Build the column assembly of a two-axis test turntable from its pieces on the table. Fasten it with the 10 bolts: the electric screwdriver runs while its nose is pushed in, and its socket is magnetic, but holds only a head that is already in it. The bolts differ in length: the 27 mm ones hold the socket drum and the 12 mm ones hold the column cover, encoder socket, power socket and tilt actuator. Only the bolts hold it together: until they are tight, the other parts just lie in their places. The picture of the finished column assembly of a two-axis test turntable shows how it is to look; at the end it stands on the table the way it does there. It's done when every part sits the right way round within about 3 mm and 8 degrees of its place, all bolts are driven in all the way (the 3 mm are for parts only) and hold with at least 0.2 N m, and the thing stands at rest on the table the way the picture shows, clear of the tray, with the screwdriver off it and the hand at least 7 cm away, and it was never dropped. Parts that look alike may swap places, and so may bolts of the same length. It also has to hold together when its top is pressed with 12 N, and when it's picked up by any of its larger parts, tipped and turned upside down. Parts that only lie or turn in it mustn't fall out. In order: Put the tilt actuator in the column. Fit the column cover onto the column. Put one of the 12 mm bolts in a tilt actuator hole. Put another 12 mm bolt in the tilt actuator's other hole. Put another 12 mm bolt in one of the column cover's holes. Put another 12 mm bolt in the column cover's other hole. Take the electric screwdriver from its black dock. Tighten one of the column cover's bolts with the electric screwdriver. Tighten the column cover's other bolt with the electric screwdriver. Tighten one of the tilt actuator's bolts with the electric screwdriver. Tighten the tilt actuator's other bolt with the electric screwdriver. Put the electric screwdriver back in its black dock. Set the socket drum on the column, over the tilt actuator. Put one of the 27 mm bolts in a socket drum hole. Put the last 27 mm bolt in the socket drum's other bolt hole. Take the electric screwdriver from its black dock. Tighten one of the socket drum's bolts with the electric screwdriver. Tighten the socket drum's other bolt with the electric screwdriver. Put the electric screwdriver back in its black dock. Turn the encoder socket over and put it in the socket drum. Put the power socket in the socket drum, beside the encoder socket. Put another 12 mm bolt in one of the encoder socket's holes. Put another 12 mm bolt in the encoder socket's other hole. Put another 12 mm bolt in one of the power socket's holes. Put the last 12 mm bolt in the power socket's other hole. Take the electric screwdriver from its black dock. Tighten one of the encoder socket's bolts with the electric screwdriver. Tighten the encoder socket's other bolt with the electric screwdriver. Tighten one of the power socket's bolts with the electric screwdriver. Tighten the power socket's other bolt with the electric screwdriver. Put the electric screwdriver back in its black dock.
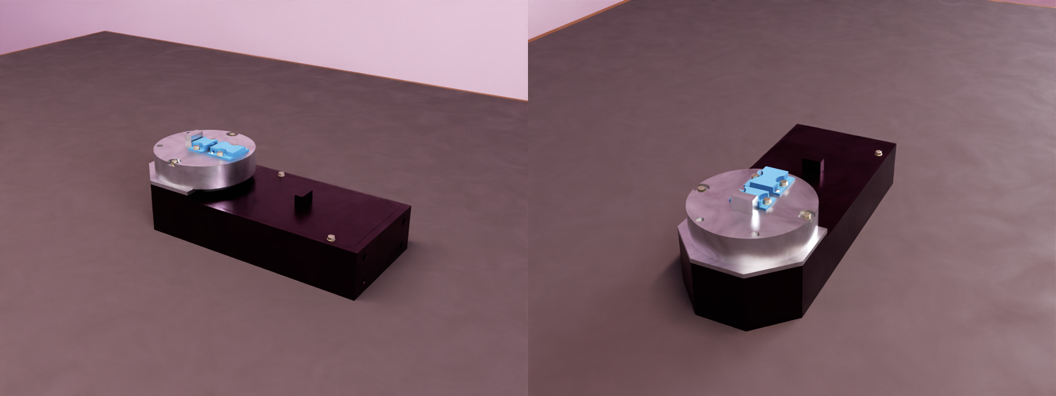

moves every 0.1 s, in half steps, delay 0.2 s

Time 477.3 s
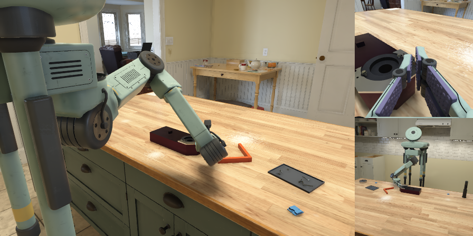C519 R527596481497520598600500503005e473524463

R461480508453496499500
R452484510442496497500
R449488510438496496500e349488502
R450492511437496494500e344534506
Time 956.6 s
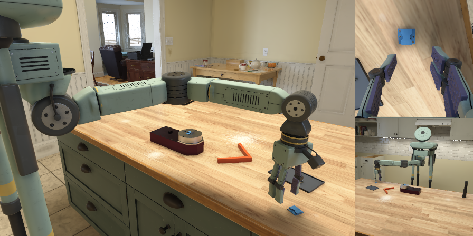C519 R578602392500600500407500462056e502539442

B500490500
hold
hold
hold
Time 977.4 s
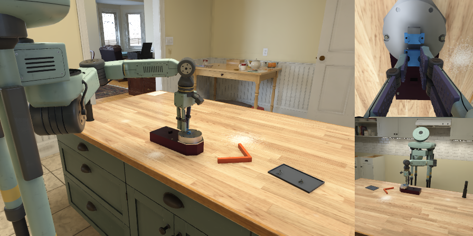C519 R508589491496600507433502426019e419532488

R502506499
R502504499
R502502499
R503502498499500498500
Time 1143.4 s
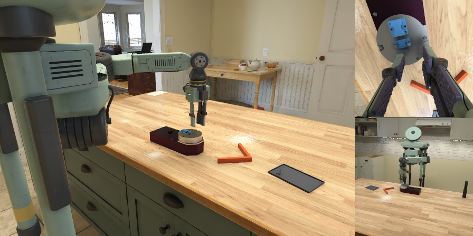C519 R524581483500600500583500556038e435524466

R585480443500518500500
R584486442500520500500
R581492441499520498500e577504495
R583494440499520498500
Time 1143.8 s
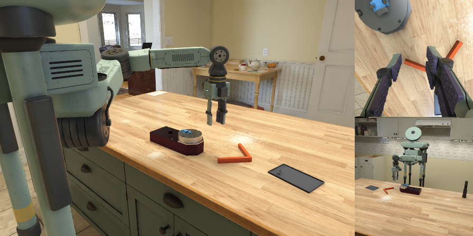C519 R542576472499600500590501544040e452522466

R585502440500518500500
R588508441502518499500
R585518443500518497500
R585528443499518498500
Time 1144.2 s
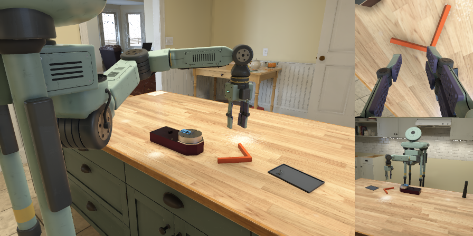C519 R557576461499600500594501533040e465522464

R580540447500518500500
R576552451502516499500
R569558456500516497500
R563562458500514497500
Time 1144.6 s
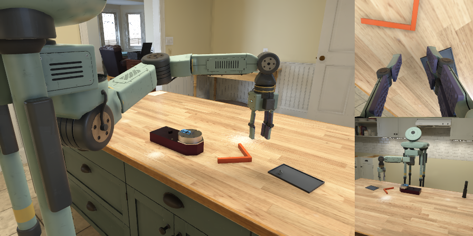C519 R577584448499600500598501519040e487527457

R557558463502512499500
R546552471502510499500
R534542478500508497500
R520530490
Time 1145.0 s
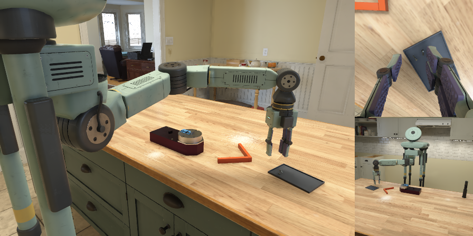C519 R589596440499600500600501509040e500534451

R511518494500502500500
R503512498
R500510500
hold
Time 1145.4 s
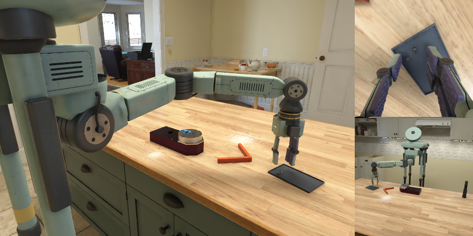C519 R592601438499600500600501507040e502536450

hold
hold
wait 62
R500500500500500500471
R500506500500498500500
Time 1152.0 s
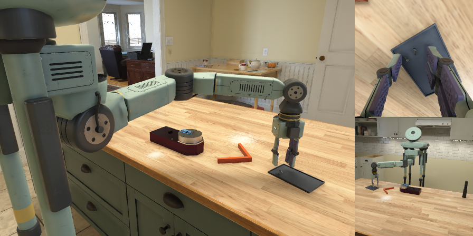C519 R592602438500600500600500507040e502537450

R500514500
R500518500500496500500
R502518499500496500500
R502516499500496500500
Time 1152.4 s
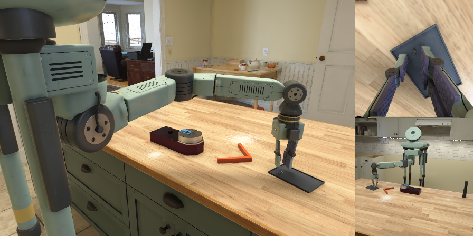C519 R592604438500600500600500508017e502537450

R500518500500496500500
R500516500
R500516500
R500512500
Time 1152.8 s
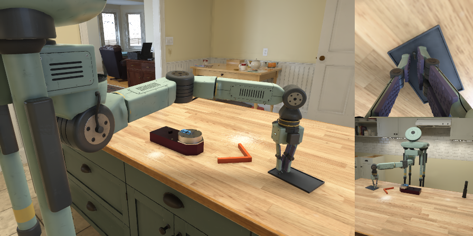C519 R592607438499600500599501512011e503539450

R501512502
hold
R500504500
R500502500500498500489
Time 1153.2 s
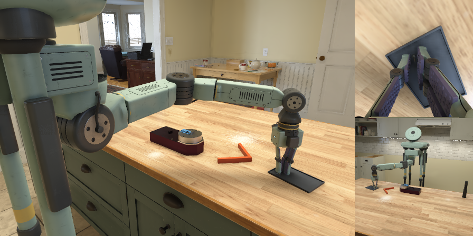C519 R592610438500600500599500512011e503541450

hold
R500502500500500500500
hold
hold
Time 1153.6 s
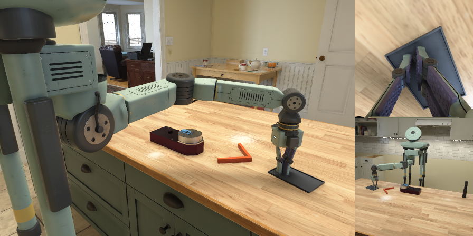C519 R592610438500600500599500512006e503541450

hold
hold
hold
hold
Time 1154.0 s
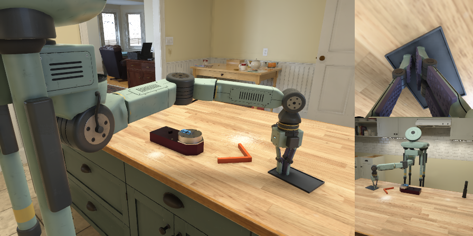C519 R592610438500600500599500512006e503541450

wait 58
R500498500
R497486502500504500500
R489470506500510500500
R481454515500522500500
R473444521500538500500
R464436528500550500500
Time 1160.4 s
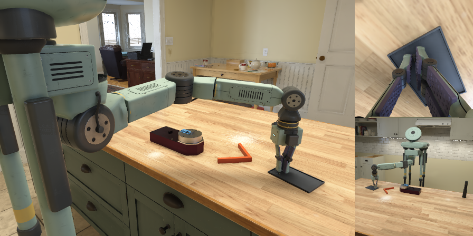C519 R591607439500600500600500509006e502539450

R456428537500560500500
R451426541498564501500
R451432538498564501500
R451442538498566501500e453484522
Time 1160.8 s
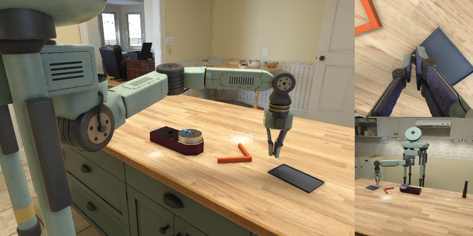C519 R582592446501600501595499469006e491531456

R449452542501568502500
R447464542501568502500
R447474539500566500500
R447482539498566501500
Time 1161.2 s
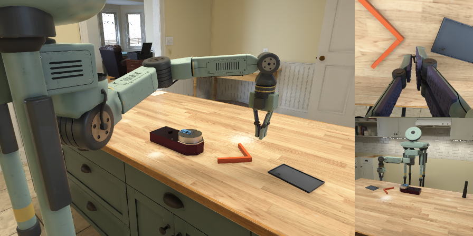C519 R572580454500600500570500428006e480527461

R447490542498568501500
R447496542501568502500
R450500540501566502500
R450502540500566500500
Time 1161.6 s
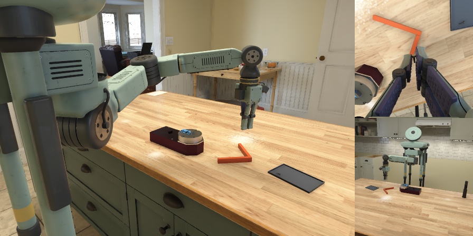C519 R560577463500600500528500404006e469528465

R448502541498566501500
R448504544500566500500
R448506541500566500500
R450510540500568500500
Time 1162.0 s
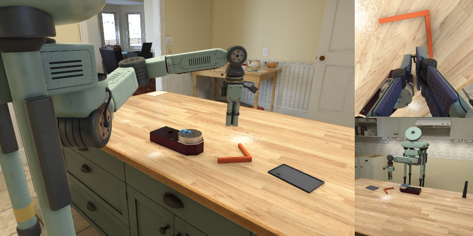C519 R551577470500600500486500401006e461529467

R448514541501568502500
R447518539501568502500
R447522539500568500500
R450524540498564501500
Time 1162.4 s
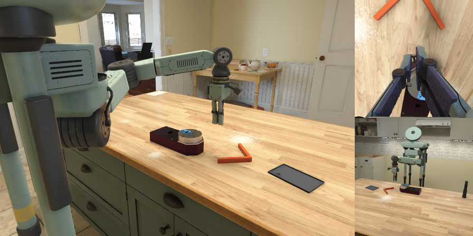C519 R538579480500600501436501423006e449533468

R454524539498560501500
R462524533501552502500
R469524525501542502500
R480522516500526500500
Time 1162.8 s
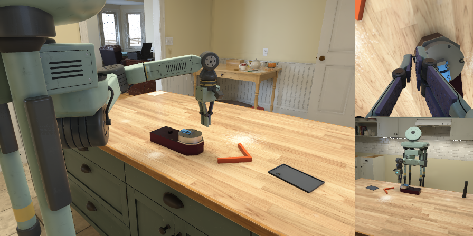C519 R529583487500600500411500454006e442536469

R489518509500514500500
R492514503e493516501
R497508500500502500500
R500504500
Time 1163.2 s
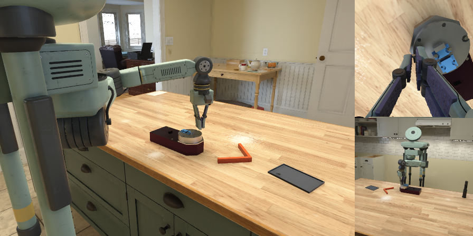C519 R524588491500600500403500475006e438540469

hold
hold
hold
hold
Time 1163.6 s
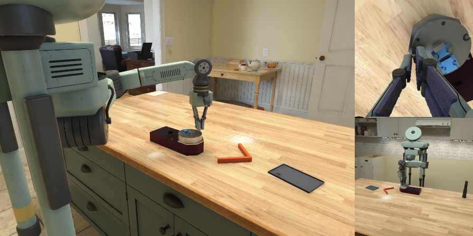C519 R524589491500600500403500476006e438541469

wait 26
R500502500
R502508499
R500512497
R499510498
R500506500
R500502500
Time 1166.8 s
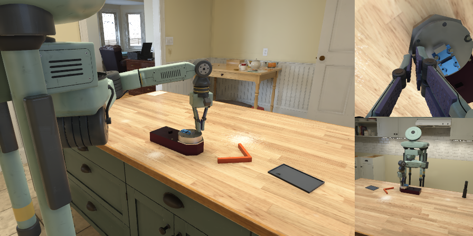C519 R524591491500600500403500476006e437541469

R500500500502502499514
R500500500502502499506
R500500500500500500500
hold
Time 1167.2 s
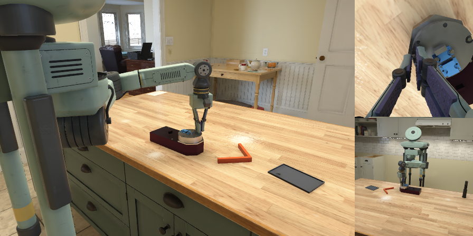C519 R524591491500600501403500476012e437542469

hold
hold
R500496500
R501492502500498500500
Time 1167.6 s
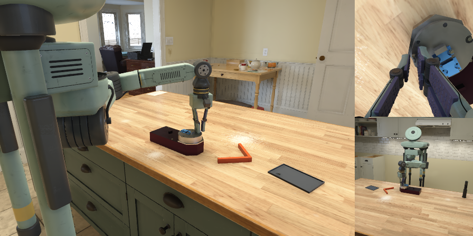C519 R524591491500600500403500476012e437542469

R501490502
R500488500
R499490498500478500500
R498494497500440500500
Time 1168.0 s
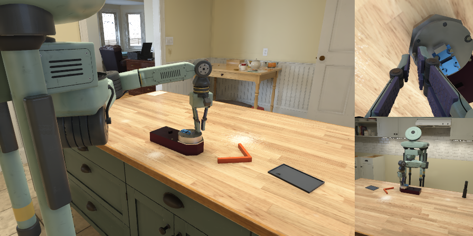C519 R524590491500600500403500475012e438541469

R499500496500412500500
R499500496500402500500
R499500496500400500500
R500500497500400500500
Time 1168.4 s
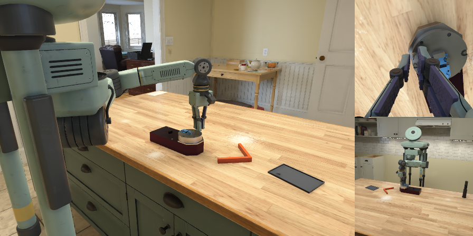C519 R524589490500600500424500435012e437539469

R502500496500402500500
R503500498500402500500
R503500500500402500500
R504500502500400500500e503500500
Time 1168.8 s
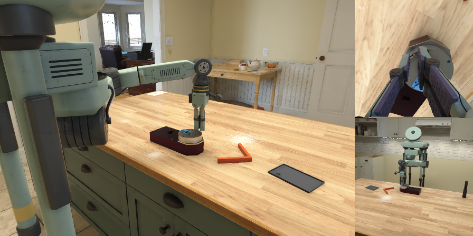C519 R524589490500600500479500402012e437538468

R504500502500400500500
R504500502500398500500
R500498503500400500500
R500498503500402500500
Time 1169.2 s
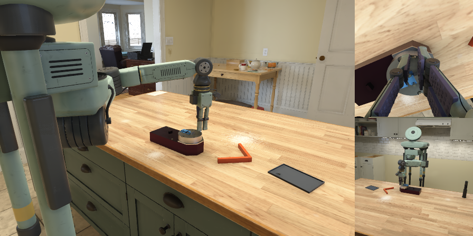C519 R525589490500600500548500412012e438537468

R498500504500400500500
R498502504500398500500
R495502504500400500500
R494500502500402500500e496498498
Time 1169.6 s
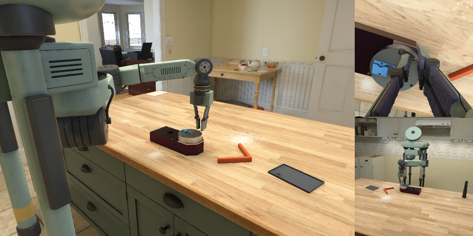C519 R525589490500600500597500476012e438535468

R497502500507422502500
R500506500517460505500
R503506498526490510500
R502506496531500514500
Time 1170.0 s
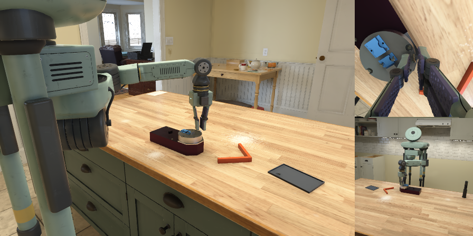C519 R524589491499600503593500536012e437533468

R503504495533500512500
R502502496533500512500
R501500494534500514500
R501498494534500514500
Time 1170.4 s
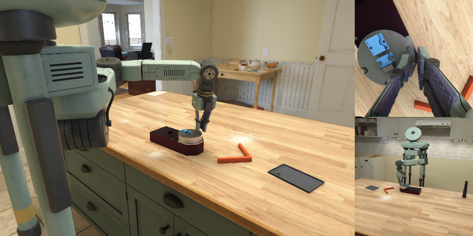C519 R525590490491597522593500537012e440529467

R501500494534500514500
R501502494534500514500
R502502493534500514500
R503500495534500514500
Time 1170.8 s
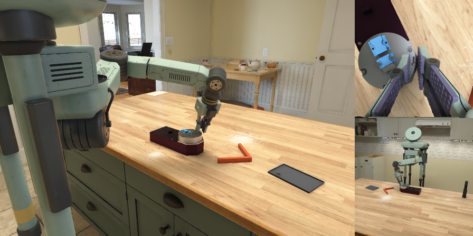C519 R525590489482587545593500538012e447523466

R502500496534500514500
R500502497534500514500
R501504494534500514500
R502502496532500515500
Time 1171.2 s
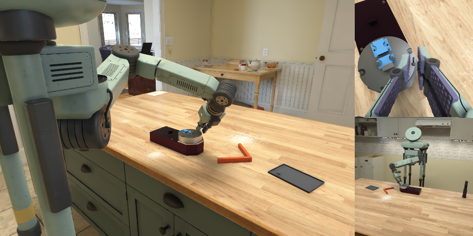C519 R525591488474571565593500538012e456519465

R502502496534500514500
R502502496534500514500
R503504495534500514500
R503504495534500514500e565508482
